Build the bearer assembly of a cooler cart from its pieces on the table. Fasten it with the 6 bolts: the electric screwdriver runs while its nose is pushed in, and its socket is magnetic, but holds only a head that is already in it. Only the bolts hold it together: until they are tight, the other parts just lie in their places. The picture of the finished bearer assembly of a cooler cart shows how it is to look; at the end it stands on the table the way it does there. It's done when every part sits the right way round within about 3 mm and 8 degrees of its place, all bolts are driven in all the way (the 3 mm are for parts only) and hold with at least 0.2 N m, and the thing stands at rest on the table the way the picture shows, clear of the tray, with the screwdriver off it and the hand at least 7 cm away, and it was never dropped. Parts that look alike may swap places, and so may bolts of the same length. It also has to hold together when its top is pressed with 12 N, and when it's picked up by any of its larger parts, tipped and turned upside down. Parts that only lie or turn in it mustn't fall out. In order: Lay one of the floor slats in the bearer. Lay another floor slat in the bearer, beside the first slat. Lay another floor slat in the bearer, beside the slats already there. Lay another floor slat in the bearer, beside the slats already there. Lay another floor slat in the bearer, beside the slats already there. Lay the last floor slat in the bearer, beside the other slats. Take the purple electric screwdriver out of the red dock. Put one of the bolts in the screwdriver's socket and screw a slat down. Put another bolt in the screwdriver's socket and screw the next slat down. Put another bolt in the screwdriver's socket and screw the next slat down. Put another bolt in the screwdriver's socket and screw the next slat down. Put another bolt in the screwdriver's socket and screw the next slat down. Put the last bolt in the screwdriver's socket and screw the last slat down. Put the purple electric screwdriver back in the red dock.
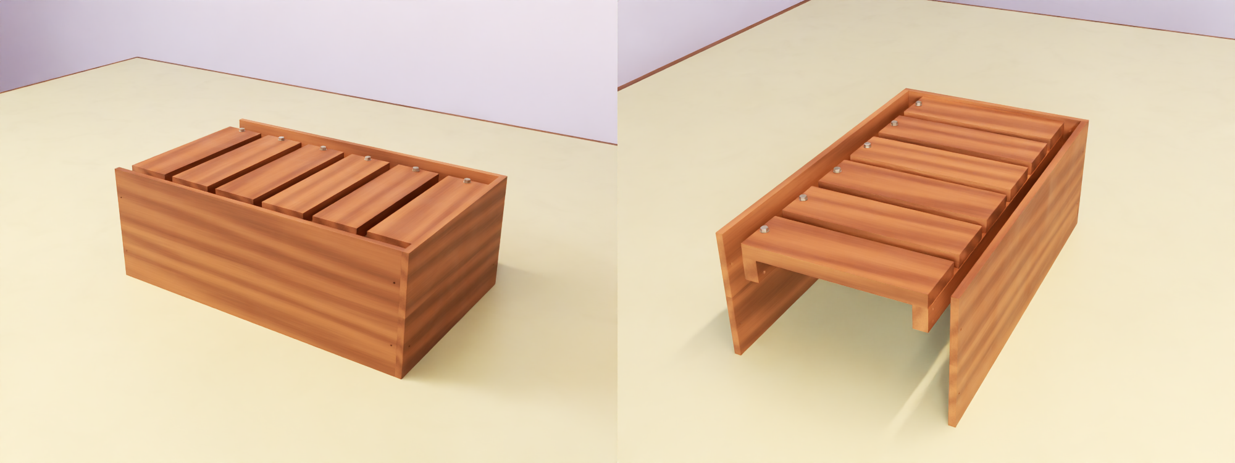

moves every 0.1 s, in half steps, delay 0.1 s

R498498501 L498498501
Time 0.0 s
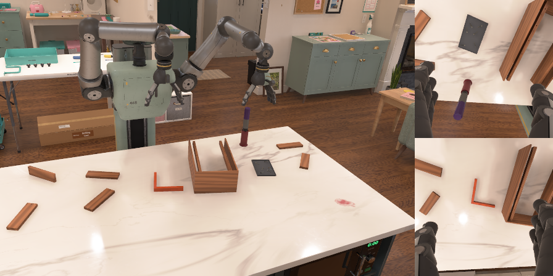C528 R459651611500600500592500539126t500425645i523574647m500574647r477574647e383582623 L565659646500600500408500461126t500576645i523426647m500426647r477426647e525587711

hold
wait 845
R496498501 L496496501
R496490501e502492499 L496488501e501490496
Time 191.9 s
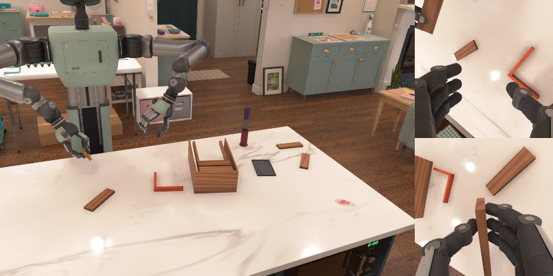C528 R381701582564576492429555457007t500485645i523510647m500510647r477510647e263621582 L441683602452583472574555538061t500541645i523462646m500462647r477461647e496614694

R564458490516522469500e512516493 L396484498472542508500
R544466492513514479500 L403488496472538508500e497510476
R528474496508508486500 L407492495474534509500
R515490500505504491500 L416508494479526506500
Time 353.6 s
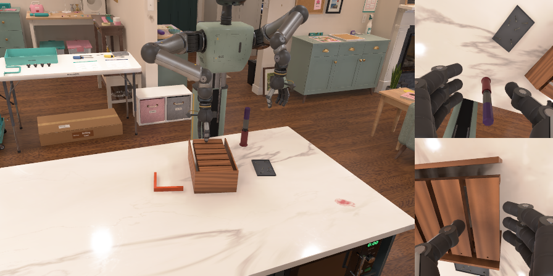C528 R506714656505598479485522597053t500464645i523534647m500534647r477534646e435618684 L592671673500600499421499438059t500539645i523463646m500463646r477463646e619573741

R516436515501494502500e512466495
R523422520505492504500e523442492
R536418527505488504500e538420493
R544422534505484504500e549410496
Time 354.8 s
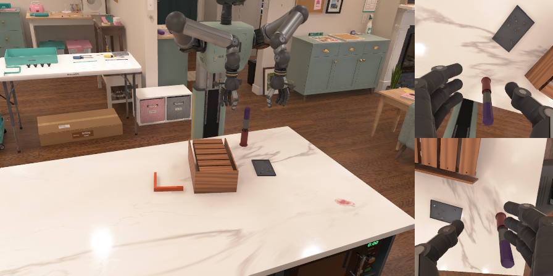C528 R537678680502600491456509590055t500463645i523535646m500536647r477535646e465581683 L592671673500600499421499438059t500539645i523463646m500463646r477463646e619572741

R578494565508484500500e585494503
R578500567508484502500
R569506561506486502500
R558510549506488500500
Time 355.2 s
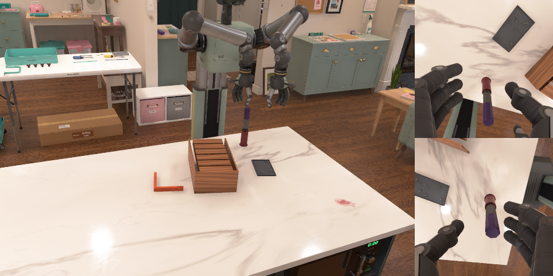C528 R556678695501600497445503583055t500463645i523535646m500536647r477535646e488579684 L592671674500600499421499438059t500539645i523463646m500463646r477463646e619572741

R540510533504490499500
R523508521502494499500
R509504511
hold
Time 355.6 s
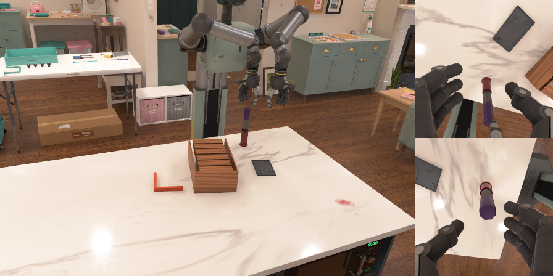C528 R562680700501600500441501581055t500463645i523535646m500536647r477535646e494581685 L592671674500600499421499438059t500539645i523463646m500463646r477463646e619572741

R498498501500500500500
hold
hold
hold
R499500502
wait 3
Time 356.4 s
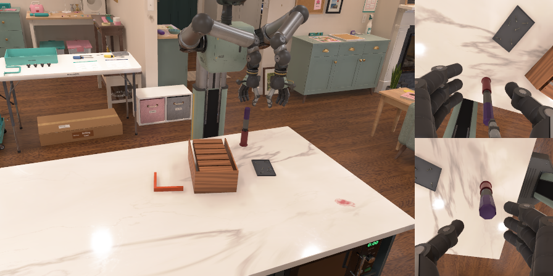C528 R562680700501600500441501581055t500463645i523535646m500536647r477535646e495581685 L592671674500600499421499438059t500539645i523463646m500463646r477463646e619572741

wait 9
R499506502
R499516502
R499534502
R501552504e517528493
R499562504500498500500
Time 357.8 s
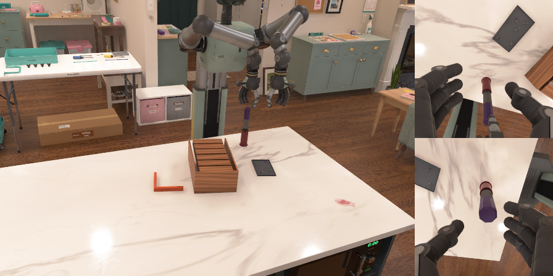C528 R562684700501600500441501581055t500463645i523535646m500536647r477535646e496584684 L592671674500600499421499438059t500539645i523463646m500463646r477463646e619572741

R497568503
R497568503
R497566503500500500500
R499562502
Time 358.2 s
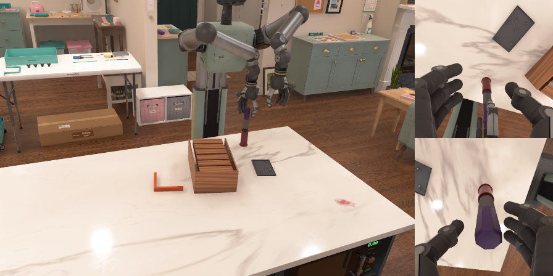C528 R562699701500600500440500580055t500463645i523535646m500536647r477535646e500592682 L592671674500600499421499438059t500539645i523463646m500463646r477463646e619573741

R501554502
R499542502
R498526501
R498514501e506504502
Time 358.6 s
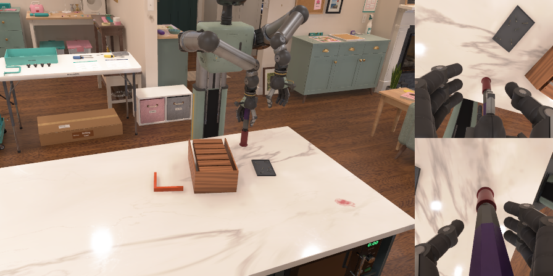C528 R562711701500600500440500580055t500463645i523535646m500536647r477535646e503600680 L592671673500600499421499438059t500539645i523463646m500463646r477463646e619573741

R499506502
hold
Rt500501500i500499500m500499500r500499500
Rt500504500i500496500m500496500r500496500
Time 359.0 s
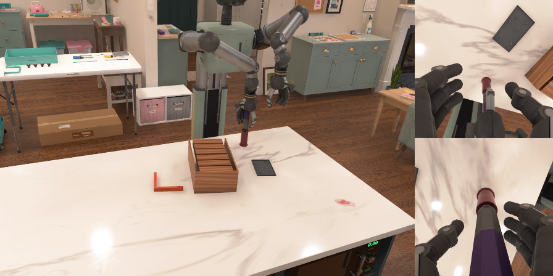C528 R562713701500600500440500580055t500463645i523535646m500536647r477535646e503601681 L592671674500600499421499438059t500539645i523463646m500463646r477463646e619573742

Rt500505500i500495500m500495500r500495500
Rt500505500i500495500m500495500r500495500
Rt500505500i500495500m500495500r500495500
Rt500505500i500495500m500495500r500495500
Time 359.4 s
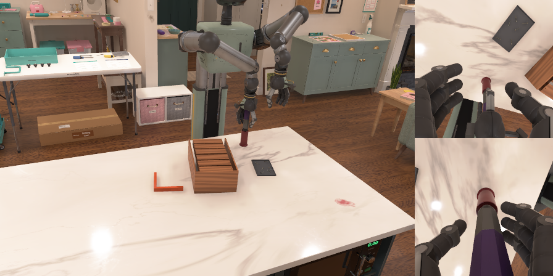C528 R562713701500600500440500580046t500467645i523531647m500531647r477531647e503601681 L592671674500600499421499438059t500539645i523463646m500463646r477463646e619573741

Rt500505500i500495500m500495500r500495500
Rt500505500i500495500m500495500r500495500
Rt500505500i500495500m500499500r500495500
Rt500505500i500495500r500495500
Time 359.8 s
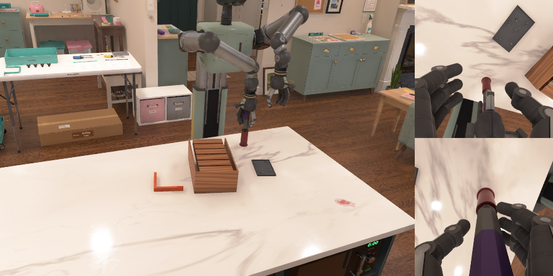C528 R562713701500600500440500580037t500472645i523525647m500527647r477525646e503601681 L592671674500600499421499438059t500539645i523463646m500463646r477463646e619573741

Rt500505500i500495500r500495500
Rt500505500i500495500r500495500
Rt500505500i500495500r500495500
Rt500505500i500495500r500495500
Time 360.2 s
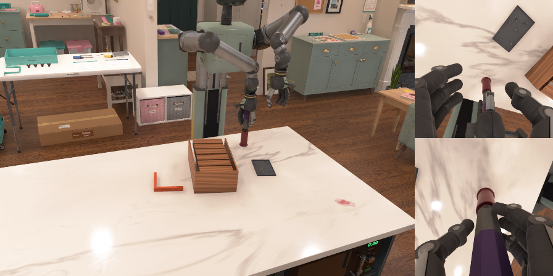C528 R562713701500600500440500580032t500478645i523519647m500527647r477519646e503601681 L592671674500600499421499438059t500539645i523463646m500463646r477463646e619573741

Rt500505500i500495500r500495500
Rt500505500i500495500r500495500
Rt500503500i500495500r500495500
Rt500500499i500495500r500495500
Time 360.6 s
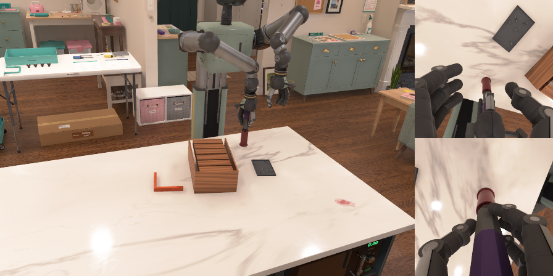C528 R562713701500600500440500580028t500482645i523513647m500528647r477513647e503601681 L592671674500600499421499438059t500539645i523463646m500463646r477463646e619573741

R498502501i500495500r500495500
Ri500495500r500495500
Ri500495500r500495500
Rt500502499i500499499m500498499r500499499
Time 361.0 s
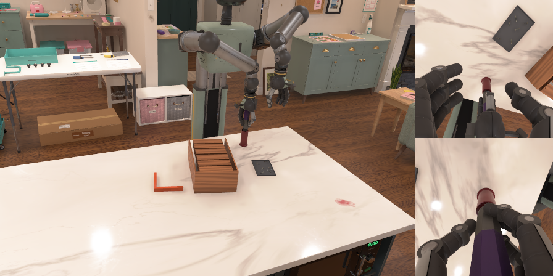C528 R562713701500600500440500580029t500481645i523508647m500528647r477508647e503601681 L592671674500600499421499438059t500539645i523463646m500463646r477463646e619573742

Rt500515495i500494497m500491498r500494497
Rt500526487i500488494m500485496r500489494
Rt500531482i500486492m500481494r500486492
Rt500529483i500490494m500480494r500490494
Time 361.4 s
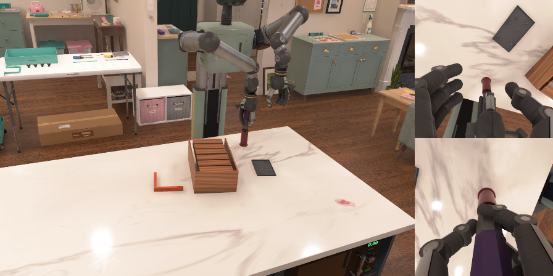C528 R563713700501600500440501580024t500485644i523499643m500527647r477499643e503601681 L592671673500600499421499438059t500539645i523463646m500463646r477463646e619573742

Ri500494497m500477493r500494497
Ri500499501m500476493r500498501
Rr500500501
hold
Rr500499500
hold
hold
hold
hold
Rm500475492
hold
hold
hold
hold
hold
hold
Rr500499499
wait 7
Rr500501500 Lt500501501i500497501m500499501r500497501
Lt500510503i500487501m500490502r500482502
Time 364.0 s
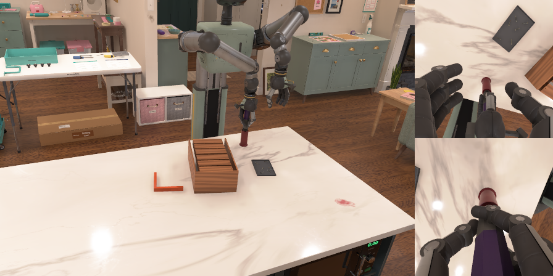C528 R563713700501600499440501580024t500487643i523493640m500528646r477493640e503601681 L592671674500600499421499438059t500539645i523463646m500463646r477463647e619573742

Lt500519504i500461498m500478503r500464499
Rr500499500 Lt500528501i500448489m500469500r500454492
Lt500526499i500452483m500473498r500454482
Li500474487m500484497r500475488
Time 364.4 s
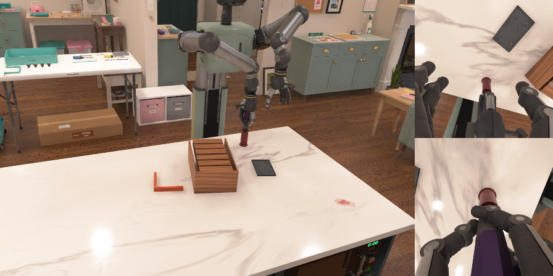C528 R563713700501600499440501580024t500487643i523493640m500528646r477494640e503601681 L592671674500600499421499438106t500560648i523419643m500437649r477422645e619573742

Lt500512497i500488491r500487491
Li500494495r500492493
hold
Lt500502499
